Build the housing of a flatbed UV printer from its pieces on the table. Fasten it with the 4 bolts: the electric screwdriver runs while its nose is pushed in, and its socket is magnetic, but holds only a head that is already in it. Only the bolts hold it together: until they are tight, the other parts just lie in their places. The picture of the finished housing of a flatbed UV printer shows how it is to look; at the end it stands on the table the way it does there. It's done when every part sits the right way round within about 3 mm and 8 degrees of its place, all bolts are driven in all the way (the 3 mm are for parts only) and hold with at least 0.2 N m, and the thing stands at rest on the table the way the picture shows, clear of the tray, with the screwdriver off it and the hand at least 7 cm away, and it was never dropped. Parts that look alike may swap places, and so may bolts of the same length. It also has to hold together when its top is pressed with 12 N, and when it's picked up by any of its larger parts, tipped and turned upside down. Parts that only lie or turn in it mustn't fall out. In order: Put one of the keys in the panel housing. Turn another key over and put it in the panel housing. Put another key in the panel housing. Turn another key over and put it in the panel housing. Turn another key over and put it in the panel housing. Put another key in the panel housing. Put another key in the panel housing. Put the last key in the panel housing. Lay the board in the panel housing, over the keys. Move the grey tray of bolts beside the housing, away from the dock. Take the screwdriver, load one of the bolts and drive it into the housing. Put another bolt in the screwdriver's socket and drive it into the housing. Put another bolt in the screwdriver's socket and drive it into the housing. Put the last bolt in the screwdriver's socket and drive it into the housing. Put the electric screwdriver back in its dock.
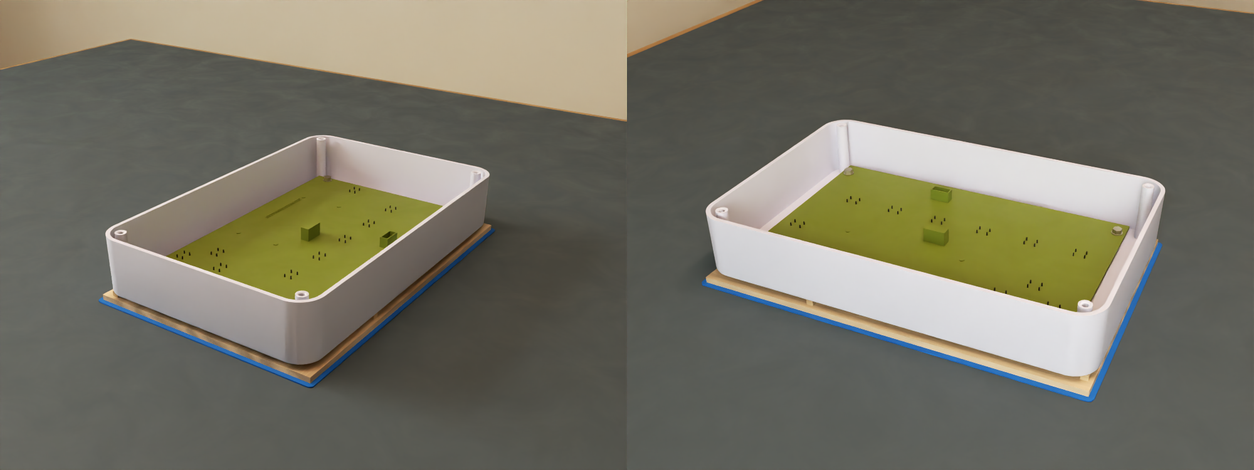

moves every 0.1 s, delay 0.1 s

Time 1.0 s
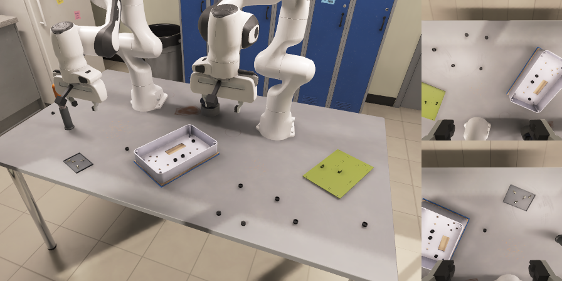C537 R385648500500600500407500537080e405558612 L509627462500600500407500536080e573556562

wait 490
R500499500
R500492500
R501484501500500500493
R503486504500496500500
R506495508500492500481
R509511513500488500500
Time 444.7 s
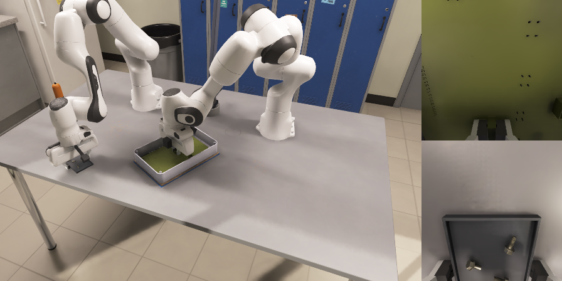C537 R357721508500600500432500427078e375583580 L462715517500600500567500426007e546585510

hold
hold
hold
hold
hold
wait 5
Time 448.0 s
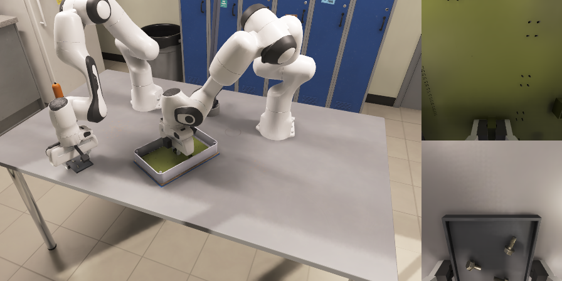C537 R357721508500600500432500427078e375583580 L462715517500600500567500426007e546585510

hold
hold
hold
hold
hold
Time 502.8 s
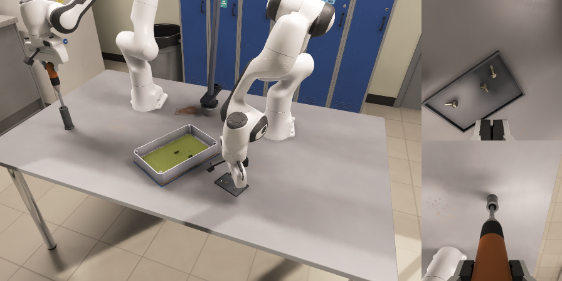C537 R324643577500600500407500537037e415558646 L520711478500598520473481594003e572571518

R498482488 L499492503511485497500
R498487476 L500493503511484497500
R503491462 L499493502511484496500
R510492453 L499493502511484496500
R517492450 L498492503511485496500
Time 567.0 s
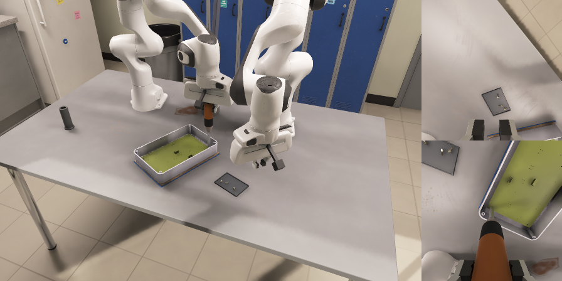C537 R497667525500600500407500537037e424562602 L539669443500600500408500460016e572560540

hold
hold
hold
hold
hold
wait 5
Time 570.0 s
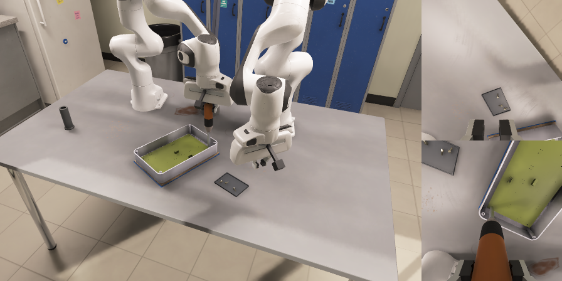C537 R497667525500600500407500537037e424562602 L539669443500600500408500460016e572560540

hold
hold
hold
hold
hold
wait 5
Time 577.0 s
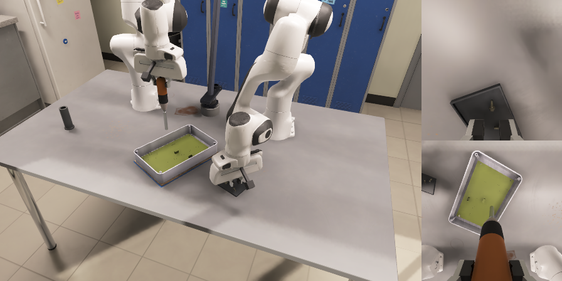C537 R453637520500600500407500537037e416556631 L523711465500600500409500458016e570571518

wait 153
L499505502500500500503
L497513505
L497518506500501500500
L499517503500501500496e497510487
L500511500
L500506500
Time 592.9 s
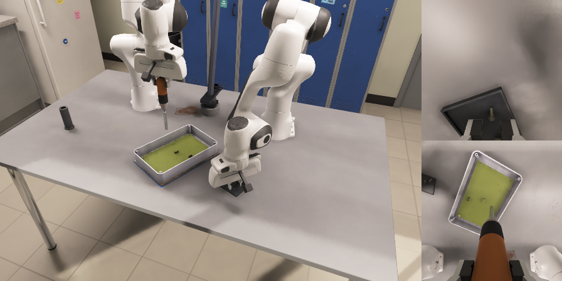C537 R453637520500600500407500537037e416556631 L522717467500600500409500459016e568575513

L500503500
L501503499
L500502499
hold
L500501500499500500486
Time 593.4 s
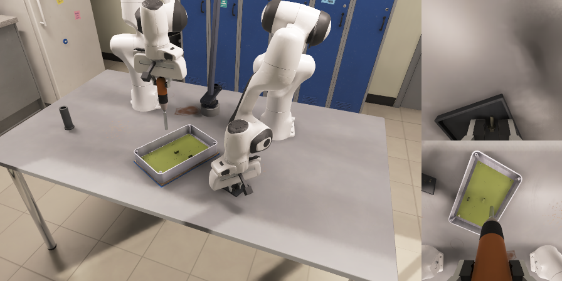C537 R453637520500600500407500537037e416556631 L522719466500600500409500459014e568576512

hold
L500502500
hold
hold
L501501503
L501501505
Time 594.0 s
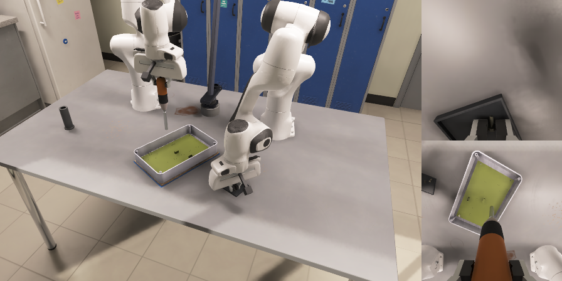C537 R453637520500600500407500537037e416556631 L522719466500600499409500459008e567576512

L502501506
L502501506
hold
L500501502501500500514
L500501501501500500504
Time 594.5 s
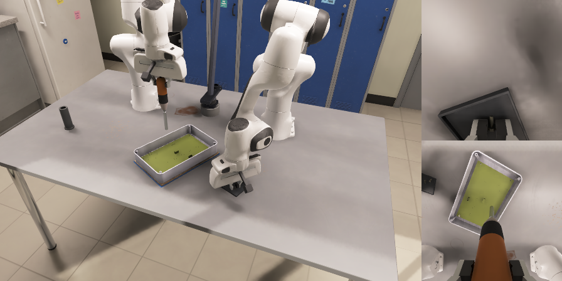C537 R453637520500600500407500537037e416556631 L522719469500600499409500459008e567576513

hold
hold
L500500499
L502499495
L504499492
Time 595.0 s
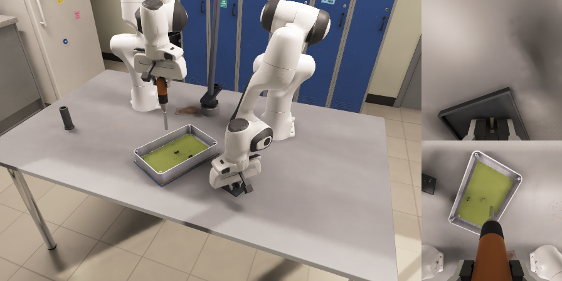C537 R453637520500600500407500537037e416556631 L522720469500600500409500459012e567576512

L503500493
hold
L500500500
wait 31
L500500500500499500500
L500500500500498500500
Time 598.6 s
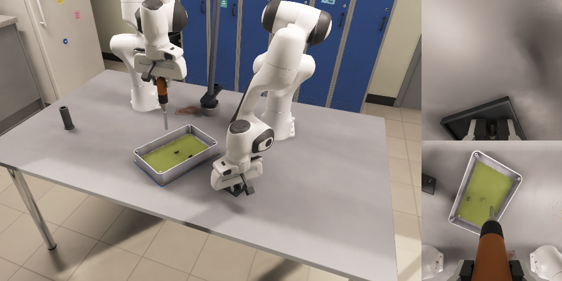C537 R453637520500600500407500537037e416556631 L523720467500600500409500459012e568576512

L500501500500498500500
hold
L500501500
L500501499
hold
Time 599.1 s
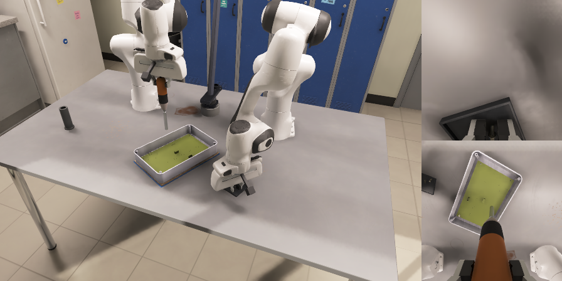C537 R453637520500600500407500537037e416556631 L523720467500600500410500457012e568576511

L500501500
L500501500500500500488
hold
hold
hold
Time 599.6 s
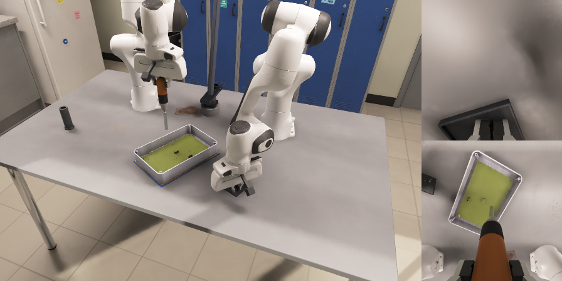C537 R453637520500600500407500537037e416556631 L523720466500600500410500457003e568577511

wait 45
L500499500
L501493501
L503486501
L508483505505498499500
L513486511511496498500
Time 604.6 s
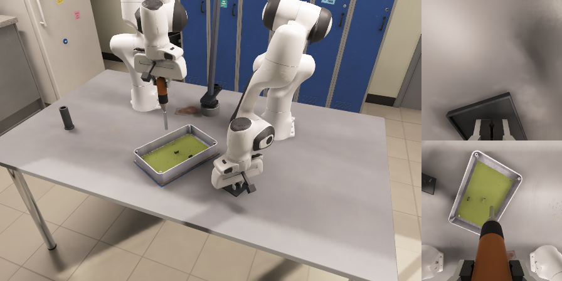C537 R453637520500600500407500537037e416556631 L524717467500600501410500457003e569575513

L514488514515494497500
L512489515517494497500
L510489515518493497500e513498502
R500498500 L509489514519493497500
R500490500e504500503 L508489514519492498500
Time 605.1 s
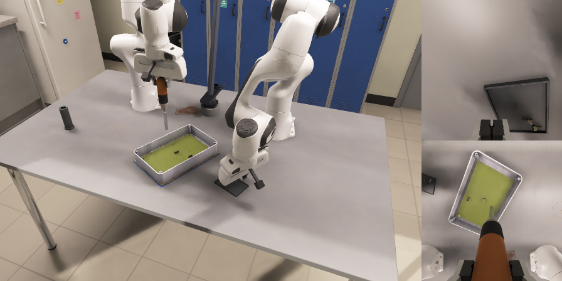C537 R453637520500600500407500537037e416556631 L531711474504596528416518449003e576571518

R501481500 L507488514518492498500
R510476495 L507488515518491498500
R519477489 L506487515517491499500
R530481483 L505487517517489500500
R537483479 L503485516516488501500
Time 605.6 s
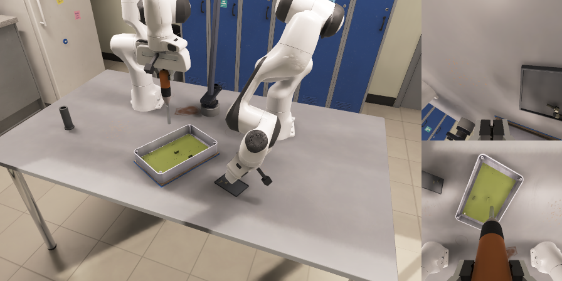C537 R458627517500600500407500537037e417556630 L534704482499583556425536445003e579571518

R542487477 L500485516514487503500
R543488476 L497484515512486505500
R543491476 L495485515509485508500
R543493477 L494486513506484509500
R544496477 L492487511504484511500
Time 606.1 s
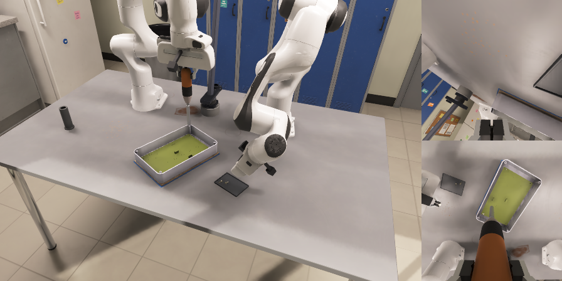C537 R480621505500600501407499537037e419559610 L533696490477569569436542436003e582569521

R544498477 L490488508502484512500
R542502479 L489489506500485512500
R537504481 L489489505499485512500
R528506486 L488490504498485513500
R519506491 L488491503498486514500
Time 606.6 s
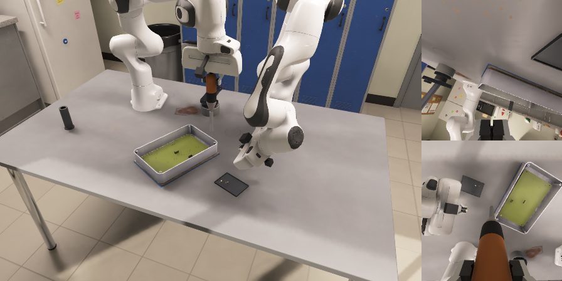C537 R502622494500600501407500537037e425570589 L528690494446561558448531420003e581564531

R510504496 L488492501497487514500
L487492500497487514500
L485493500497487514500
L485494500497487514500e505500500
L484495499497488515500
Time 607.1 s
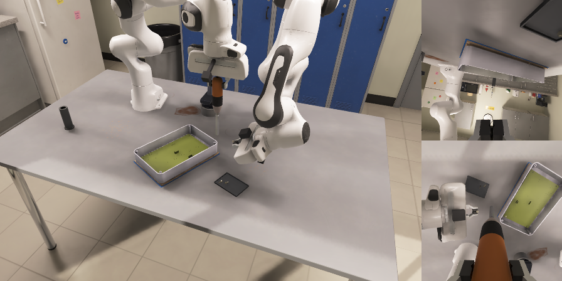C537 R505624493500600500407500537037e428573584 L521686495421547539463514408003e579561536

L482494499497488515500
L479494497497489514500
L477495496497490513500
L477497496498494509500
L479498498499497504500
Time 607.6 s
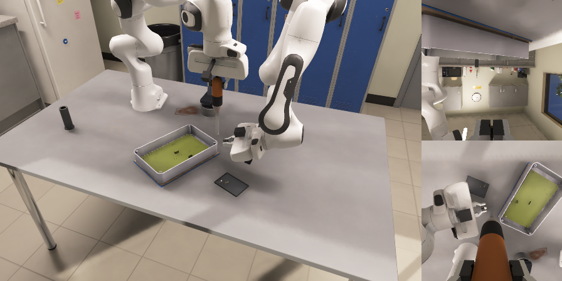C537 R505624493500600500407500537037e428573585 L510684493406527520479501402003e584563532

L487499499
L495500500
hold
hold
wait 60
R501502500
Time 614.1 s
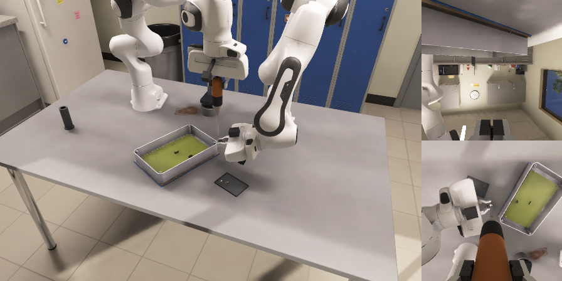C537 R505624493500600500407500537037e428573585 L506683493405525519481500402003e585565529

R503508500
R503510501
R501509501
R500505500
R500505500 L500499500
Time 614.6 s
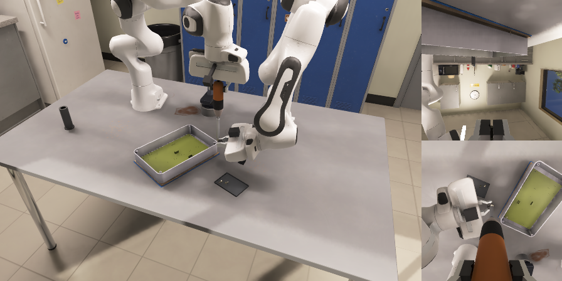C537 R506628493500600501407500537037e428573584 L506683493405525519481500402003e585565529

R500504500
R499504500
R499503499 L500500500
R499504500
hold
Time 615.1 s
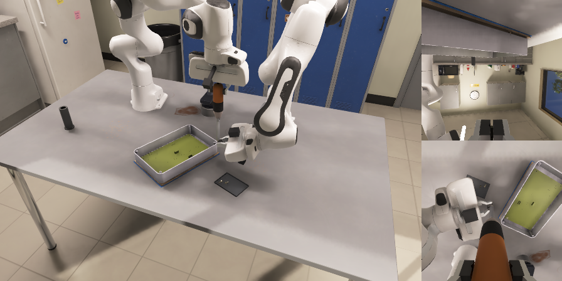C537 R506630493501600501407500537037e428573584 L506683493405525519481501402003e585565529

hold
R500503500
hold
R500504500
R499504500 L500499500500500501500
hold
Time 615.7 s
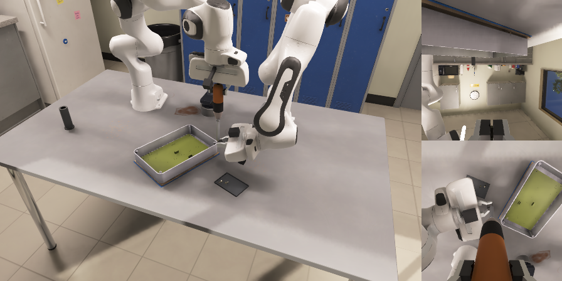C537 R506630493501600500407500537037e428573584 L506684493405525519481500402003e585565529

R499504500
R500504500
hold
hold
L500498500
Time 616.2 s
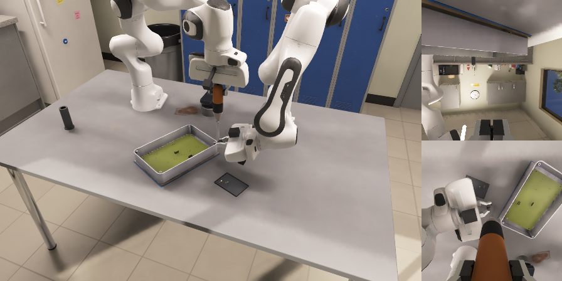C537 R506631493500600500407500537037e428573584 L506684493405525519480500402002e585565528

hold
R501501500
hold
hold
hold
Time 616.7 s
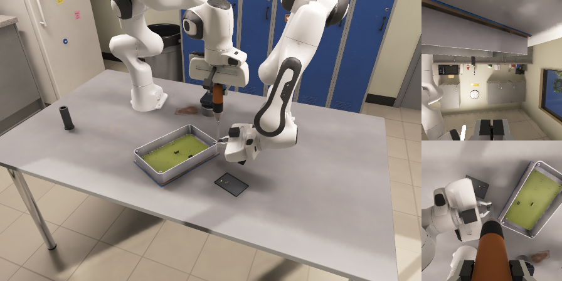C537 R506630493500600500407500537037e428573584 L506683493405525519481500402003e585565529

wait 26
R500503500
hold
hold
hold
R500503501
R500504501
hold
R501504500
hold
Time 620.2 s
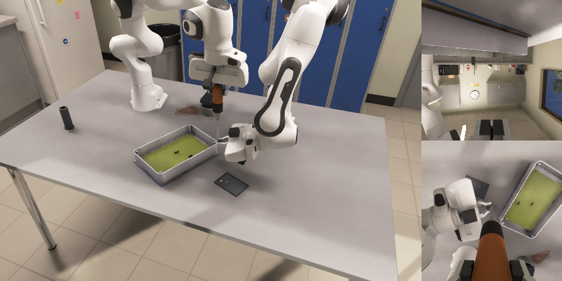C537 R506631493500600500407500537037e428573584 L506683493405525519481500402003e585565529

hold
R500503500
R500501500
hold
hold
hold
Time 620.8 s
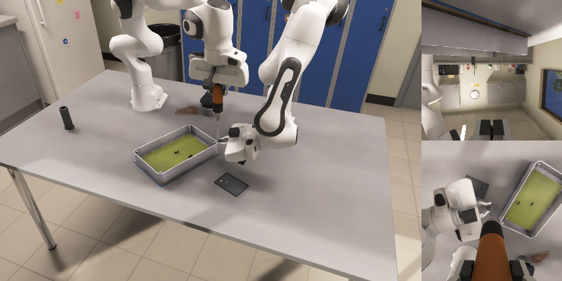C537 R506630493500600500407500537037e428573584 L506683493405525519481500402003e585565529

hold
hold
hold
hold
hold
L500499500
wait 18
R500501500
R500497500
R500493499
R500489499
R499486499
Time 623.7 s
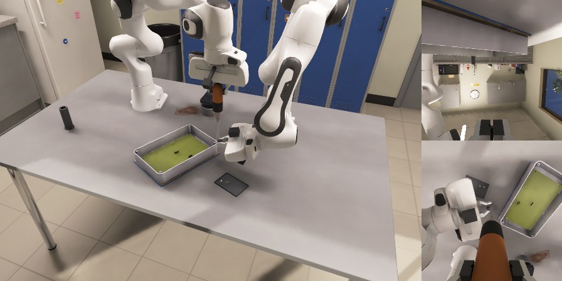C537 R506629493500600501407500537037e428573584 L505683493405525519481500402003e585565529

R498486499
R498489498 L500501500
R498493499
hold
R500498500
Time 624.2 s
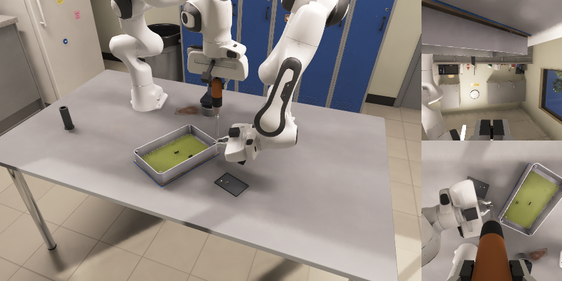C537 R505624492500600501407500537037e428573584 L506683493405524519481500402003e585565528

hold
hold
hold
hold
R500499500
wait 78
R501502501 L500500500500500503500
R503507502 L499500500501500508500
R503510502 L498501500503500512500
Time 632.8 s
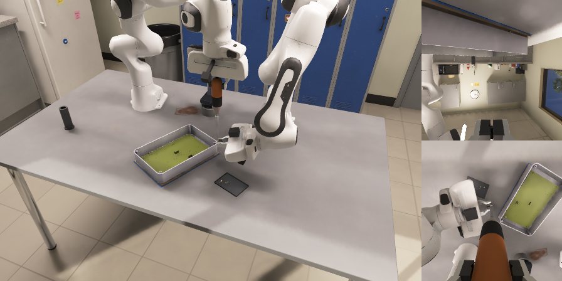C537 R505624492500600500407500537037e428573584 L506683493405523519481500402003e586566528

R501509501 L498500500503500513500
R500507501 L499500500502500510500
R500504500
R501504500 L500499500
R500504501
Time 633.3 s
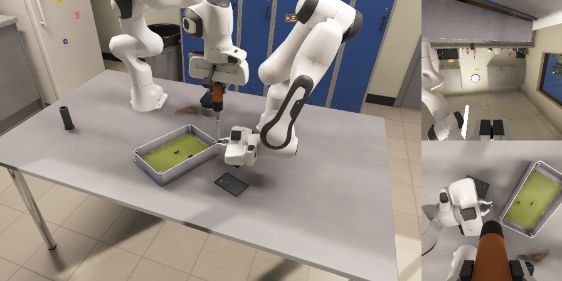C537 R506629493500600500407500537037e428573584 L505683493402506519480500402003e596574518

R500504501
R500503500
R500504500
hold
R499504501
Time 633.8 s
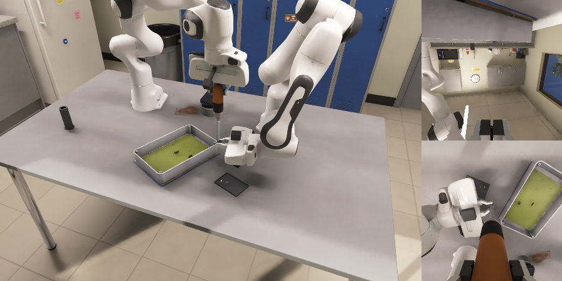C537 R506630493500600500407500537037e428573584 L505684493402506519480500402003e596574518

hold
hold
R499504500
hold
hold
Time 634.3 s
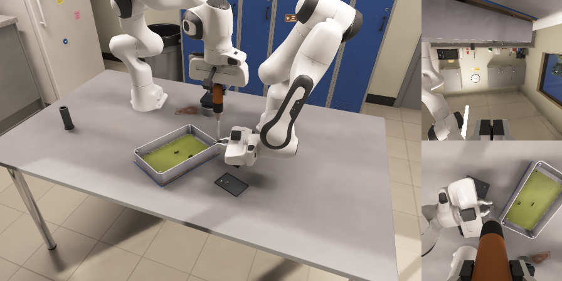C537 R506630493501600500407501537037e428573585 L505684493402506520480500402003e596574518

L500499500
R500504501
hold
hold
hold
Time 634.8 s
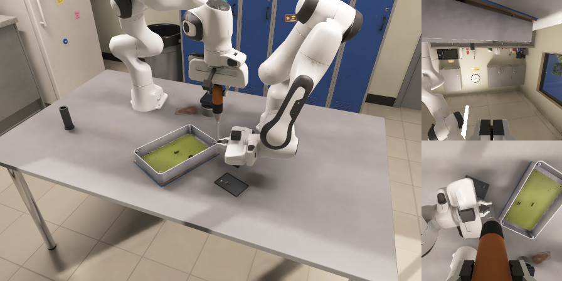C537 R505631493500600500407500537037e428573585 L505684493402506520480500402003e596574518

R500500500
hold
hold
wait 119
L500500500500500500514
hold
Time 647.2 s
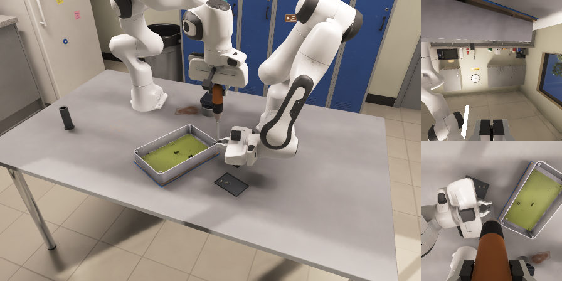C537 R505631493500600500407500537037e428573585 L505683493402506519480500402003e596574518

hold
hold
R499495499 L502499499
R499486500 L509498498
R494479501 L510498496
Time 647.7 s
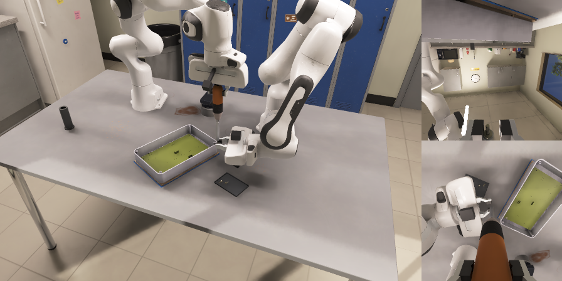C537 R505631493501600501407500537037e428573584 L505683493402506520480500402017e596574518

R484479504 L499499493
R470486505 L484500490501500499500
R459494508 L470501485501500496500
R453501510 L461502482501500492500
R451507511 L455505480502499488500e479505488
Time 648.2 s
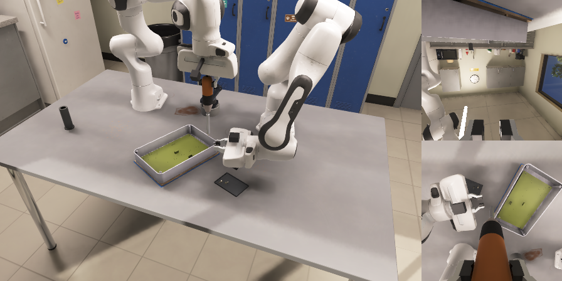C537 R494624495501600500407501536037e423567592 L501683488402508520480501402017e594575516

R450510511 L454507479502499485500
R450513510 L455508479502498483500
R450513509 L458508479502497482500
R451513509 L463509481502497482500
R452512509 L469509483502497481500
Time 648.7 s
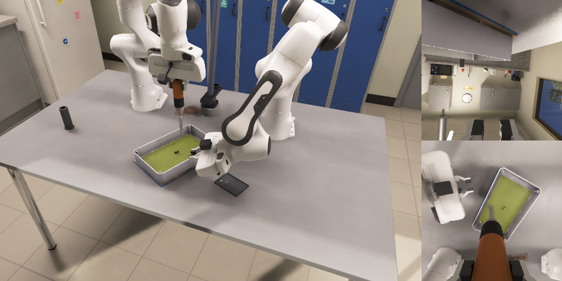C537 R468630501501600500407501536037e417560608 L478687477407532519483511402017e581577510

R452515509 L475509485502496481500
R453517509 L479510487501496481500
R455519509 L484511488501495481500
R457520509 L488510489500495481500
R458524508 L493509490500495481500
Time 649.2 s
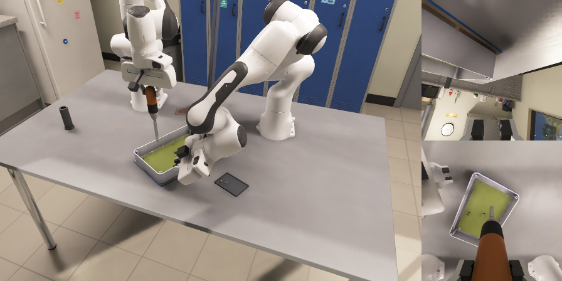C537 R443639505501600500407501537037e415557618 L465692470421560517493520402017e565579509

R464527507 L498509492500495481500
R477530505 L503510493500494481500
R489528502 L507510495499494481500
R497523500 L512510496499494482500
R499516499 L517510499499494482500
